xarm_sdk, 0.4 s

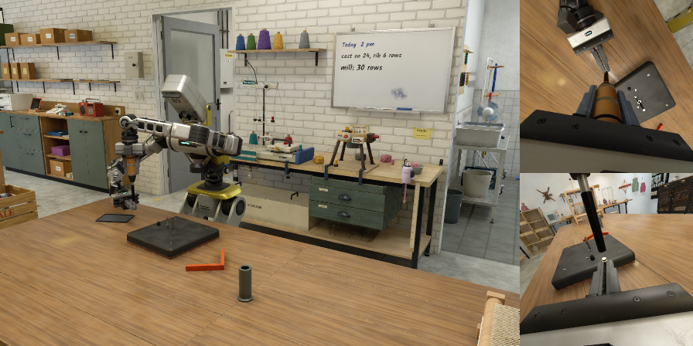R 457 -9 98, 34 93 -14, 94 -34 0, 3. L 460 0 259, 0 -1 -100, -55 83 -1, 35. Base. Camera 1606 1366 666, -82 -52 -24, -54 84 0
right.set_servo_cartesian([457.1, -8.8, 98.2, 178.0, -82.0, 72.1])
right.set_gripper_position(21)
left.set_servo_cartesian([459.9, 0.0, 259.2, -179.7, -0.1, -146.3])
left.set_gripper_position(272)
base.move(0.0, 0.0, 0.0)

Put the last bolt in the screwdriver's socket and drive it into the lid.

right.set_servo_cartesian([457.0, -8.8, 98.4, 177.8, -82.0, 72.3])
right.set_gripper_position(2)
left.set_servo_cartesian([459.2, -0.9, 246.0, -179.7, 0.0, -146.3])
left.set_gripper_position(196)
